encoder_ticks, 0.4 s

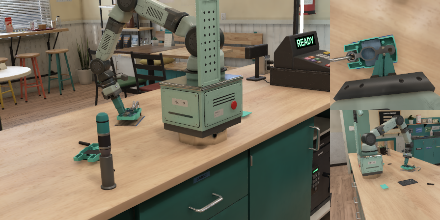R joints -10 58 6 95 -15 49 -6, 422 54 62, -32 -19 -93, -53 85 1, 6. Camera -1038 1251 552, 68 -69 -26, -72 -69 -5
1937,2711,2122,3131,1872,2603,1985,6

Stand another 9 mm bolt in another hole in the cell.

1938,2716,2121,3127,1871,2603,1984,0
